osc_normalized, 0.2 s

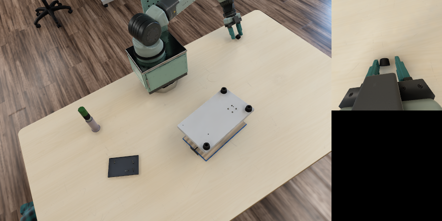R -19 558 26, 58 0 -82, -1 -100 0, 46. Camera 894 -322 1084, -53 18 -83, 49 86 -13

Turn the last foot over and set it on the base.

[0.010, 0.001, 0.011, 0.007, 0.224, -0.013, 0.02]
